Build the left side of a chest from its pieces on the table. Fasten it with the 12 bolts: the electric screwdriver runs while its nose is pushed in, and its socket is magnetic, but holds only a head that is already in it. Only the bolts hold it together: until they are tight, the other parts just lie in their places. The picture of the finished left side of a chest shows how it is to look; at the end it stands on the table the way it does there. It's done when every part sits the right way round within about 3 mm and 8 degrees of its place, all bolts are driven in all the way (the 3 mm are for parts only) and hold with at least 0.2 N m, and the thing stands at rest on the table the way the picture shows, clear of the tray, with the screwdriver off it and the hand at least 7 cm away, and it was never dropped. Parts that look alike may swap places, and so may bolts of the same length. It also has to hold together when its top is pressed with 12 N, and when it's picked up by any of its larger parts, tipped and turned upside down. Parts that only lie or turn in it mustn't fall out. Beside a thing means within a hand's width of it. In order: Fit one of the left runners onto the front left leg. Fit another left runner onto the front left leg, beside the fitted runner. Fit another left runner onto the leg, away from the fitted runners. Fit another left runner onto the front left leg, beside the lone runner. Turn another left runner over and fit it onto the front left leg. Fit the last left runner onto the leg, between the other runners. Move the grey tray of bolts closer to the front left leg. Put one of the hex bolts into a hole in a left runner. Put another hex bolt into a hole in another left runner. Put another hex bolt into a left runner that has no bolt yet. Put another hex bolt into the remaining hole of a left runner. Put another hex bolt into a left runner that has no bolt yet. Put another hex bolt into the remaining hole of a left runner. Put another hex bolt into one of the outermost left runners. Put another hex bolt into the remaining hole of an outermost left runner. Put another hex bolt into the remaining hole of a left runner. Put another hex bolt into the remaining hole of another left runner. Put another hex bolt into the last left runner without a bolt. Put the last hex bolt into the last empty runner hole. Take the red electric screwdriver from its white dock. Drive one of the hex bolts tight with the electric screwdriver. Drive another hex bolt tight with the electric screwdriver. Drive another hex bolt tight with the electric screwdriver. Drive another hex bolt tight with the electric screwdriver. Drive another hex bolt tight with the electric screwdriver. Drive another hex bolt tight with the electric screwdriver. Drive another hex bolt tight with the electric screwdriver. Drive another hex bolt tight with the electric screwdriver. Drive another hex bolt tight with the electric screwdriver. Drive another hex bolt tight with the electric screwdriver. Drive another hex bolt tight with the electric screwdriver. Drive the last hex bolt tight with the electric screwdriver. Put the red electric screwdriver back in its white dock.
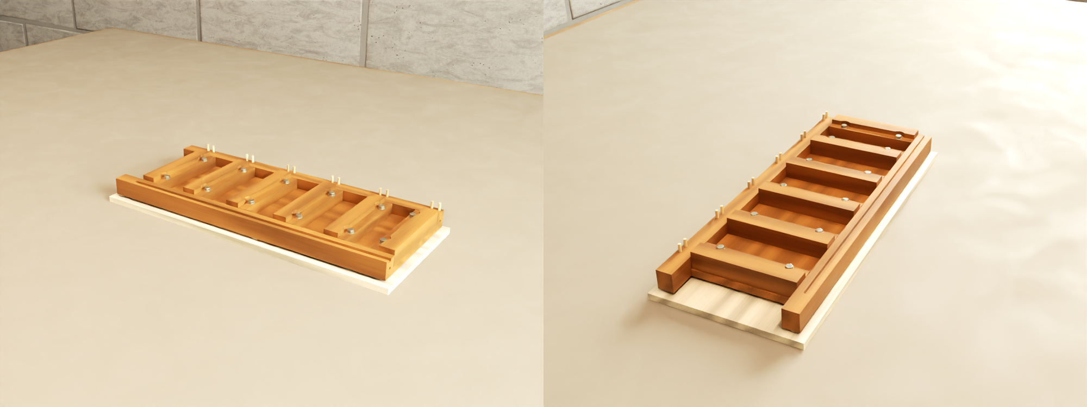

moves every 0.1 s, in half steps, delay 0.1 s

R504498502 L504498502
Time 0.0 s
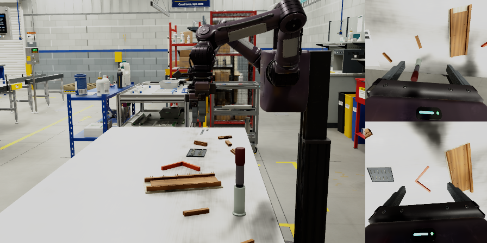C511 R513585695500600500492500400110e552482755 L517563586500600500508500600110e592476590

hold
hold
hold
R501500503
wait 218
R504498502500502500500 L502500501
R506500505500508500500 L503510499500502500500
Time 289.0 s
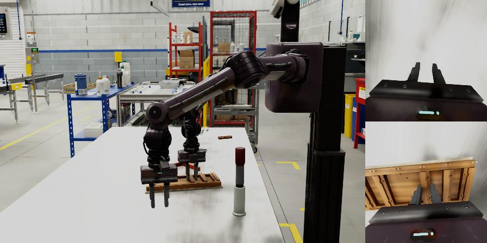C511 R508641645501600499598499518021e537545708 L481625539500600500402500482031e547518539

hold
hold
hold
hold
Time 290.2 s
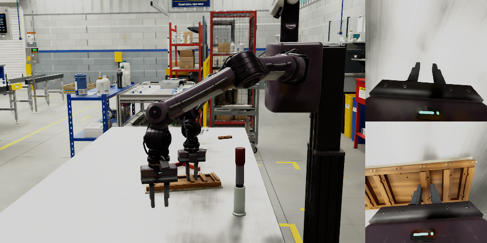C511 R508640645500600499598500518021e537545708 L481624539500600500402500482031e547518539

hold
R502506501
hold
hold
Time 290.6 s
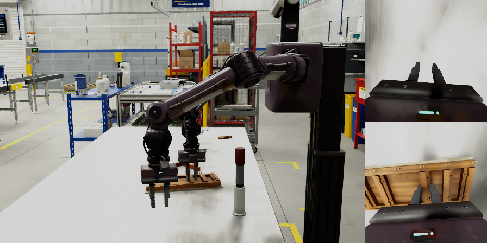C511 R508641645501600499598499518021e537545708 L481624539500600500402500482031e547518539

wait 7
R502502501
R502496501
R502484501
R502470501
R504468502496500500500
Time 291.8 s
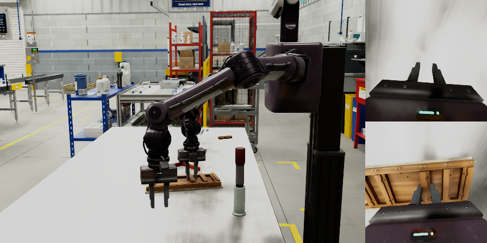C511 R508639644500600499598500518021e537545708 L481625539500600500402500482031e547518539

R504476500490500497500e496488518
R503488499488500497500
R500498500490500497500
R502502501
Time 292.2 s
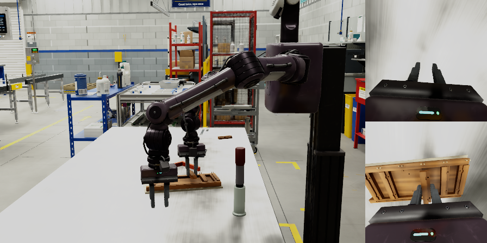C511 R508635644502600492598500518021e536543713 L481624539500600500402500482031e547518539

hold
hold
hold
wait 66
R502500501497500501500
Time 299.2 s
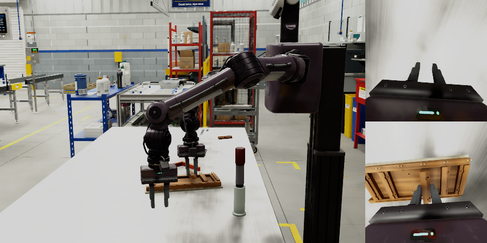C511 R508635644502600491598499518021e536543714 L481625539500600500402500482031e547518539

R502502501
R504504502
R503506504
R501508503
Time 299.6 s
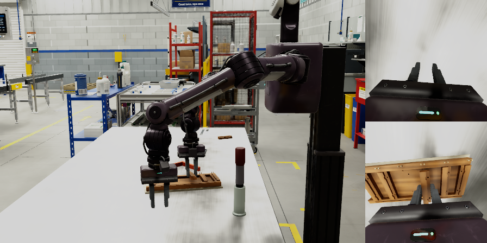C511 R508636644502599490598500518021e537544715 L481625539500600500402500482031e547518539

R501506503
R503504504
hold
R502500505502500501500
